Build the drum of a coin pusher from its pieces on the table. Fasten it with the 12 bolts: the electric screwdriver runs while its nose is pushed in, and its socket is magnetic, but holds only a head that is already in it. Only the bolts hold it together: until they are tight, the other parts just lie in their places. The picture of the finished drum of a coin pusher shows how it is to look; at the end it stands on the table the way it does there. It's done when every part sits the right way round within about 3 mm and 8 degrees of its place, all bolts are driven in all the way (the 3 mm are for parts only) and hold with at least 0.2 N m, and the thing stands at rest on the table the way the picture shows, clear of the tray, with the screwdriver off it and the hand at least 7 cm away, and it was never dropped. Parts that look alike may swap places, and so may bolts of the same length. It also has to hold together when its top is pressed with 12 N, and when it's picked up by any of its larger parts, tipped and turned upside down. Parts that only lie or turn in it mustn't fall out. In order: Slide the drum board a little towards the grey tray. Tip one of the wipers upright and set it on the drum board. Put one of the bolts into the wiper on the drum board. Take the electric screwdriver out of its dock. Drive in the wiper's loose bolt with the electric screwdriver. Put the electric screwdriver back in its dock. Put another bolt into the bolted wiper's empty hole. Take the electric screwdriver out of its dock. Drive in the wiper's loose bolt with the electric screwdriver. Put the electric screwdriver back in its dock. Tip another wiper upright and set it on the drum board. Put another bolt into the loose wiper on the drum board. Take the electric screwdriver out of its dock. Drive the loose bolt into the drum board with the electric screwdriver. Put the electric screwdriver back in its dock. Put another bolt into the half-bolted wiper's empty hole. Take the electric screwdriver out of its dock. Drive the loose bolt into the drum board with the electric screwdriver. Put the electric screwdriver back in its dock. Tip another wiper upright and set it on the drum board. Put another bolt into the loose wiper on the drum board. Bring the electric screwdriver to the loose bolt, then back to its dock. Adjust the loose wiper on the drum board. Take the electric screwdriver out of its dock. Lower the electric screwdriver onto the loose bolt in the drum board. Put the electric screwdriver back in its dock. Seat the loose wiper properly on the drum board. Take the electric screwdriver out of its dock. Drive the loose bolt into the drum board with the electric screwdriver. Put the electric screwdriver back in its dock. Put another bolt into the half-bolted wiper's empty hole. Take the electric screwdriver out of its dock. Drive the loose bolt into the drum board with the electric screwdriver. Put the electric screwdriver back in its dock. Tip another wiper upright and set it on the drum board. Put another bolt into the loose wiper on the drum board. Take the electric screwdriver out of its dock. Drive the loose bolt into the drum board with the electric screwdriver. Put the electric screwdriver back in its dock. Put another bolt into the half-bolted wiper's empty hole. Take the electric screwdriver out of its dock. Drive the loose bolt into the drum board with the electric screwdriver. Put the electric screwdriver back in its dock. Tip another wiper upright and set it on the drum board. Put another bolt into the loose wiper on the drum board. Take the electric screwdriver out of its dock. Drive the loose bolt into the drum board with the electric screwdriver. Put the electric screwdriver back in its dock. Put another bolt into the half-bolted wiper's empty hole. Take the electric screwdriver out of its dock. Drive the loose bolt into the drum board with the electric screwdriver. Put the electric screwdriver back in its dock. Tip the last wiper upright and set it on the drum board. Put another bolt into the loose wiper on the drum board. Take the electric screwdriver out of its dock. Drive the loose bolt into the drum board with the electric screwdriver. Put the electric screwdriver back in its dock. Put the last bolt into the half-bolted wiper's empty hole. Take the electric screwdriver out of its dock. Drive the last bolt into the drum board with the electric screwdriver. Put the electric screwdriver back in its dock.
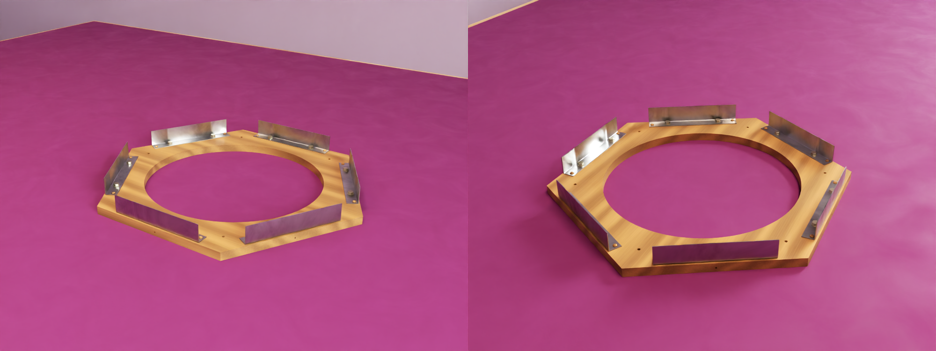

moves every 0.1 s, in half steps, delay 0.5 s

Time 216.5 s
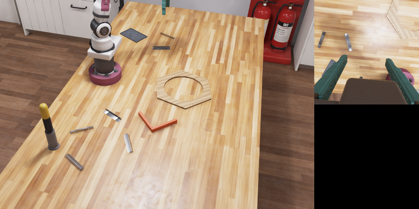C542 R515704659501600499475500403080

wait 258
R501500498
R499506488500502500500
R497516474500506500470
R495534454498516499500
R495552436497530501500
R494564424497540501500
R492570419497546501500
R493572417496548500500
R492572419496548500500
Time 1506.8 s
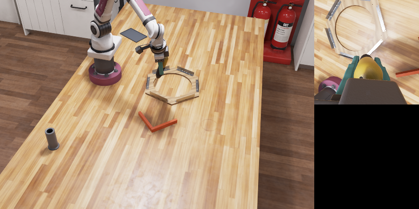C542 R504730562513595527497528404031

R406488436489548508500
R405488435489548508500
R405486435490548506500
R405486435490550506500
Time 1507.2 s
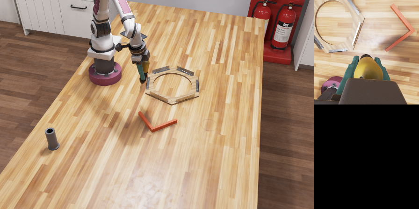C542 R485728549517597515464521409031

R406486438490550506500
R403488439490550506500
R402488436488552506500
R402488436488552507500
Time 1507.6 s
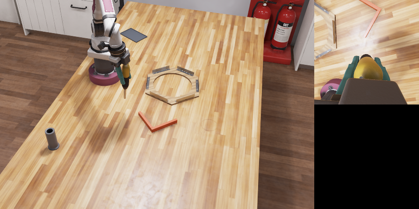C542 R466726536516599503434513426031

R403488439488552507500
R403488439488552506500
R403490439488552506500
R403490439488552506500
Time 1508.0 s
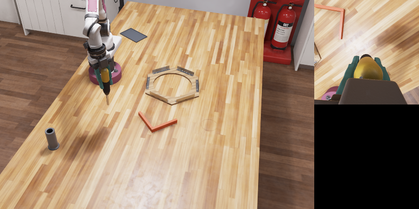C542 R446723524513599492412507453031

R403490439488550506500
R403490439488550506500
R409490444488544506500
R421492452489534504500
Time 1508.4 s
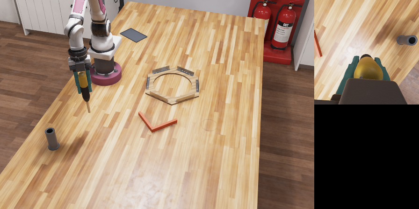C542 R426721512504598481401502487031

R435494460492522503500
R449498467496512503500
R462502473497506501500
R474510481
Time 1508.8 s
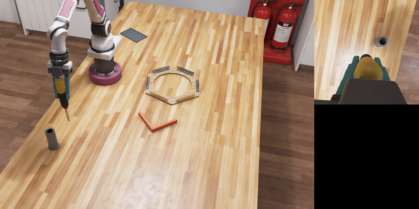C542 R409720501495597476402499517031

R485520490
R493532497
R498544499
R502556501
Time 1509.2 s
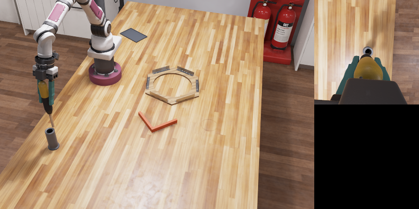C542 R396720493490596473405499531031

R502562501
R502562501
R500554500
R500540500
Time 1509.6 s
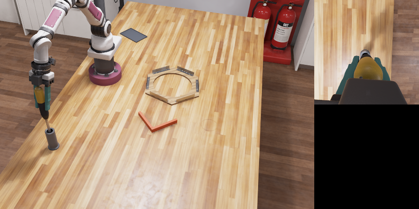C542 R394726492490596472405500531031

R500528500
R499518502
R499512502500500500525
hold
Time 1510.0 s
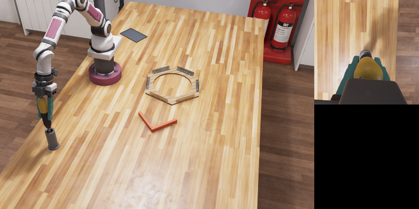C542 R395739492490596472405499531031

R500502500
hold
hold
hold
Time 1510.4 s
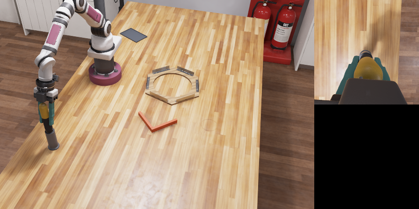C542 R394744492491596472405500531031

hold
hold
hold
hold
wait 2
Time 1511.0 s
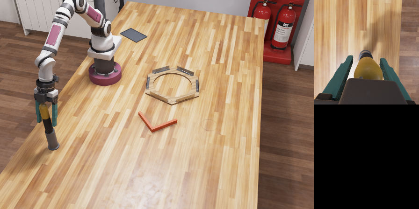C542 R394744492490596472405500531056

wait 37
R504498511
R509496524
R513494542
R517494557
R518496560
R516496550
R510492531
R505486513
R503488504
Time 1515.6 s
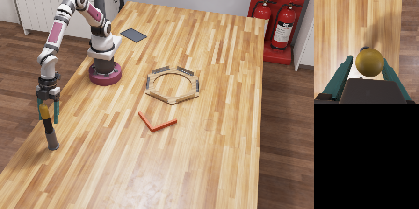C542 R396743496490595472405500531056

hold
R500498500
hold
hold
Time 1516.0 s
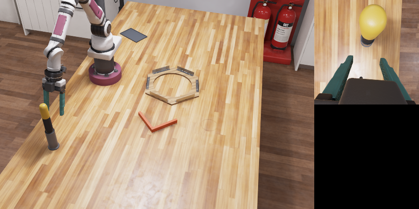C542 R399742506490595472405500531056

hold
hold
hold
hold
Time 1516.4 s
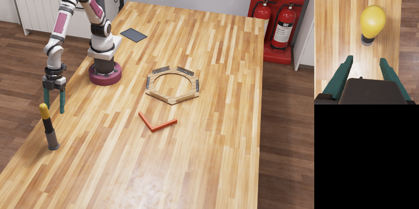C542 R399741507490596472405500531056

hold
hold
hold
hold
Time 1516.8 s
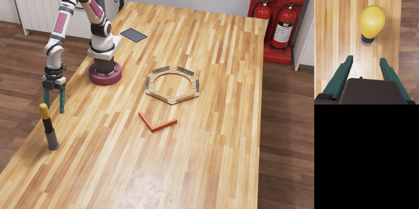C542 R399741507491596472405500531056

hold
hold
hold
hold
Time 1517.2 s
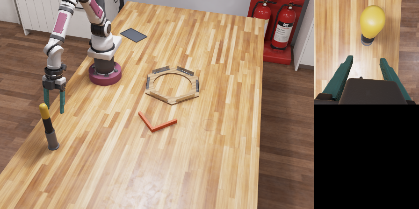C542 R399741507491596472405500531056

done
